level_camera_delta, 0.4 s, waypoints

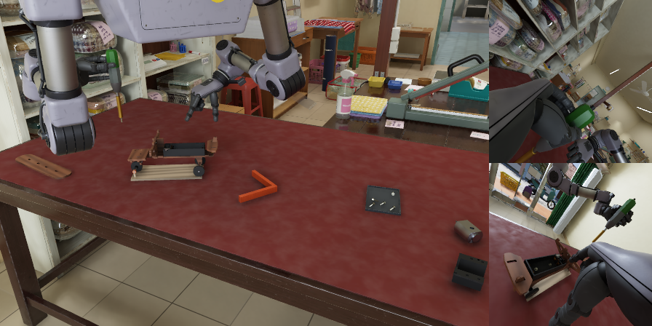R -153 468 1351, -20 97 -14, -81 -24 -53, 72, tips 15 -12 123, 26 105 125, 5 44 74, -11 40 66, -27 38 60. L -407 262 1262, 95 -1 31, 31 4 -95, 25, tips 15 -25 125, 22 -65 126, 5 -65 125, -12 -66 122, -31 -59 109. Base. Camera 1391, 0 43 90, 100 1 0

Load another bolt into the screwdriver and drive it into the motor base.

R500501499t500500500i500500500m500500499r500500500l500500500 L501500500500500500485t506465487i499521493m500509497r498503499l498501500 B500500500
